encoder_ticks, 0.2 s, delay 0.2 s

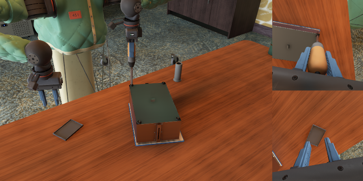R joints 113 67 -116 119 -85 81 77, 658 -378 210, -1 1 -100, -47 -88 -1, 34. L joints 108 34 -99 120 103 -83 -36, 620 18 297, 0 -1 -100, -87 50 0, 35. Torso joints 628. Camera 1476 -539 791, -68 46 -57, 56 83 0
3332,2811,725,3401,1079,2971,2930,34,3271,2434,925,3408,3217,1102,1640,35,628

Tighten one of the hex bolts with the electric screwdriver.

3332,2812,725,3401,1079,2971,2930,34,3270,2431,925,3405,3217,1101,1639,25,628
